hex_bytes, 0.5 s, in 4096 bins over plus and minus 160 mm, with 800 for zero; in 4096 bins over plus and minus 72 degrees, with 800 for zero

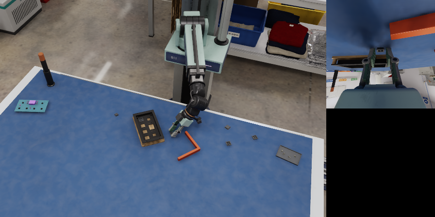R 73 1370 1049, -54 83 -17, 30 0 -95, 27. Base. Camera 1390, 1 75 66, 100 -1 0

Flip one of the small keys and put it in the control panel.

7937EF7D6803AB1800A74800800800
